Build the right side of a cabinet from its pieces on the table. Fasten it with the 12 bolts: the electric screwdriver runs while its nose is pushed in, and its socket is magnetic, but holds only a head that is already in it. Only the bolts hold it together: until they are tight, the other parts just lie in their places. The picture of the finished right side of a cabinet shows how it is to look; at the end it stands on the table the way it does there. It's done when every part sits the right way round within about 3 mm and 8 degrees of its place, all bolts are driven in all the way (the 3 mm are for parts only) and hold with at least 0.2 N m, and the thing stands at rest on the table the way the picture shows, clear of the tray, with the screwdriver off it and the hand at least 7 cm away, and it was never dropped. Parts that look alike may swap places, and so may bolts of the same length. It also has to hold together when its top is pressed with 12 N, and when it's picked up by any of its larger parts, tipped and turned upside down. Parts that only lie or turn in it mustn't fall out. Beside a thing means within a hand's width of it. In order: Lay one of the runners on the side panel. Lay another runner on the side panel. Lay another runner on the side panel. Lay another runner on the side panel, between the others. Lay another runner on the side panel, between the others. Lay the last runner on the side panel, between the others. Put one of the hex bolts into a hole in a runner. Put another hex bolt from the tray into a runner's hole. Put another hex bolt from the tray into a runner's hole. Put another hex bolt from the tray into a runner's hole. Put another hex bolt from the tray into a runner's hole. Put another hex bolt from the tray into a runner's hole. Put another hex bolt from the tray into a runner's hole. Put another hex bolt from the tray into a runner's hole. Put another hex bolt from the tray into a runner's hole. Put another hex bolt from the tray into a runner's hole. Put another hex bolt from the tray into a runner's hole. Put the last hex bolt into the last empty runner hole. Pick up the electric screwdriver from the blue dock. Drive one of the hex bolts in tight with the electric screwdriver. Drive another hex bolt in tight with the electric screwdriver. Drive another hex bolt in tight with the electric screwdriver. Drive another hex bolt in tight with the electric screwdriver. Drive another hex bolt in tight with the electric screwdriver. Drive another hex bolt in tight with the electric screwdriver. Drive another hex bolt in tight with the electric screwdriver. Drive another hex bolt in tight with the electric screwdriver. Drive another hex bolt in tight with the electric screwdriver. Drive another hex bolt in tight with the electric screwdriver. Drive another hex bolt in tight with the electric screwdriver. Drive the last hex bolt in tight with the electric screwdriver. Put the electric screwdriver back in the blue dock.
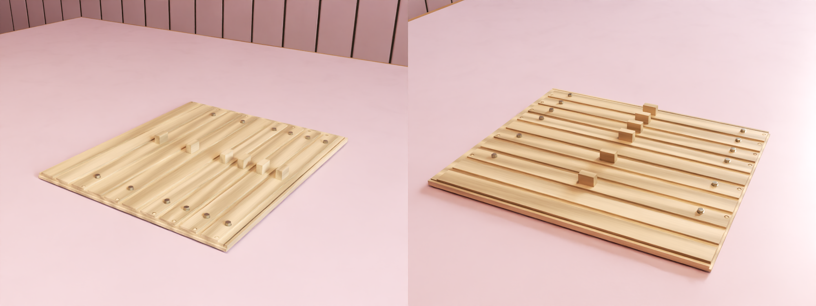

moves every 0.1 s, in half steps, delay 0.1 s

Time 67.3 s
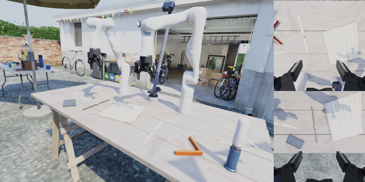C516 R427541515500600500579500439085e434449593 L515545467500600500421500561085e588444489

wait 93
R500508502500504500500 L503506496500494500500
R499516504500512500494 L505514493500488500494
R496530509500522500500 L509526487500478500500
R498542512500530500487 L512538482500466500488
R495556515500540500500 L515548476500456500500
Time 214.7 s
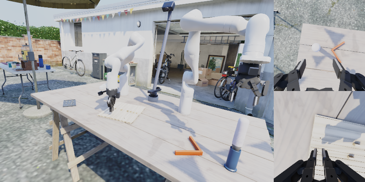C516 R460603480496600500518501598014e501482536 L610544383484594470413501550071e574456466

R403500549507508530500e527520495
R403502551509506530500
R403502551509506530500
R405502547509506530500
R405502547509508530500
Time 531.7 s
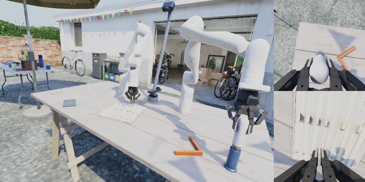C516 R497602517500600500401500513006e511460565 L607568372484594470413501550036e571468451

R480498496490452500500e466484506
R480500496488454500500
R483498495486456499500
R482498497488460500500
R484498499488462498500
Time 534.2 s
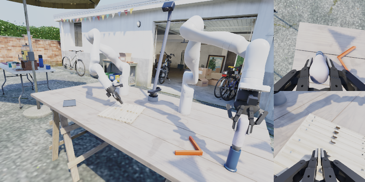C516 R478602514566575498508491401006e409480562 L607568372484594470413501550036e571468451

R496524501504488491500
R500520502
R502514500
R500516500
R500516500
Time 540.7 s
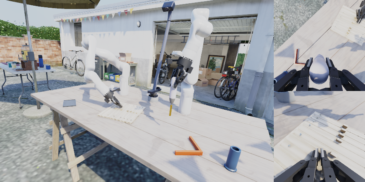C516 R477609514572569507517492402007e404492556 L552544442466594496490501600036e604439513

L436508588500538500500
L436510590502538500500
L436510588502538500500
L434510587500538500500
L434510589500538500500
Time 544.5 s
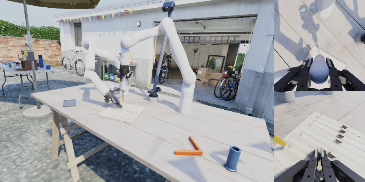C516 R477609514572570507517492402007e404492556 L477562539493594533598501518036e551455532

hold
hold
hold
hold
hold
hold
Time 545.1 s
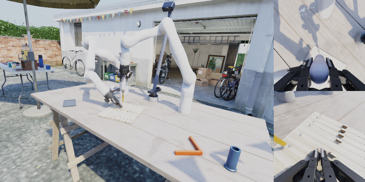C516 R477609514572570507517492402007e404492556 L477562539493594533598501518036e551455532

hold
hold
hold
hold
hold
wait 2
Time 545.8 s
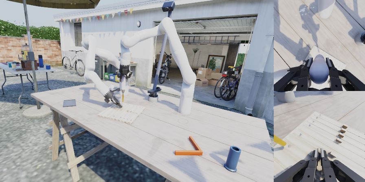C516 R477609514572570507517492402007e404492556 L477562539493594533598501518036e551455532

hold
hold
hold
hold
hold
hold
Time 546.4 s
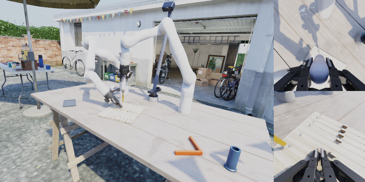C516 R477609514572570507517492402007e404492556 L477562539493594533598501518036e551455532

hold
hold
hold
hold
hold
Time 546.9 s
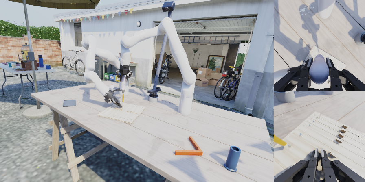C516 R477609514572570507517492402007e404492556 L477562539493594533598501518036e551455532

hold
hold
hold
hold
hold
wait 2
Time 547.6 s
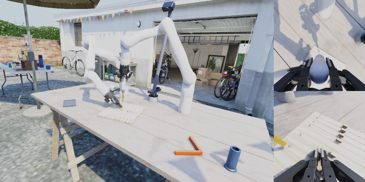C516 R477609514572570507517492402007e404492556 L477562539493594533598501518036e551455532

hold
hold
hold
hold
hold
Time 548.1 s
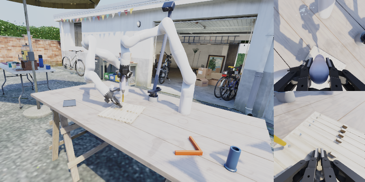C516 R477609514572570507517492402007e404492556 L477562539493594533598501518036e551455532

hold
hold
hold
hold
hold
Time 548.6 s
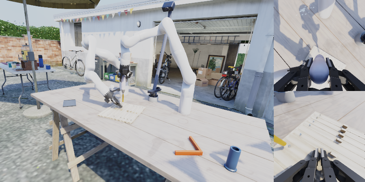C516 R477609514572570507517492402007e404492556 L477562539493594533598501518036e551455532

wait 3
L500500498
L503504494502500500500
L506508491502500502500
L506510491502500502500
L503508496
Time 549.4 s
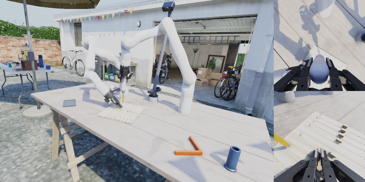C516 R477609514572570507517492402007e404492556 L478564538492594534598501518036e551455532

L500508498
L500506500
L500502502
hold
L497500504
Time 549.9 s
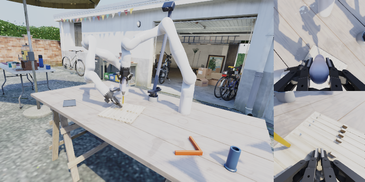C516 R477609514572570507517492402007e404492556 L478566538492594534598502518036e551455531

hold
L496500499
L499500496
hold
L501500496
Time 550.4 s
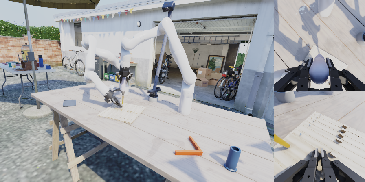C516 R477609514572570507517492402007e404492556 L478566538493594534598501518036e550455531

L505500497
L504500499
L502500502
L497498504
L498498502
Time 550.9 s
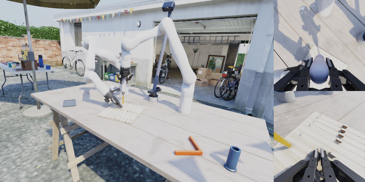C516 R477609514572570507517492402007e404492556 L478566537492594534598502518036e551455531

hold
hold
hold
L500500500
hold
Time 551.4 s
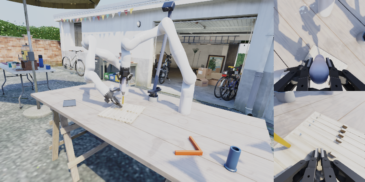C516 R477609514572570507517492402007e404492556 L478566537492594534598502518036e550455531

hold
hold
hold
hold
hold
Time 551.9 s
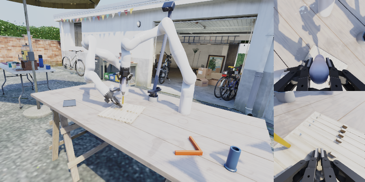C516 R477609514572570507517492402007e404492556 L478566538492594534598502518036e550455531

hold
hold
hold
hold
hold
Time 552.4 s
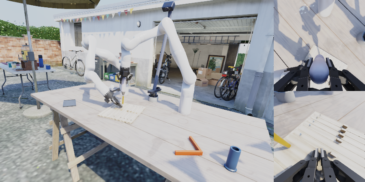C516 R477609514572570507517492402007e404492556 L478566537492594534598502518036e550455531

hold
hold
hold
hold
hold
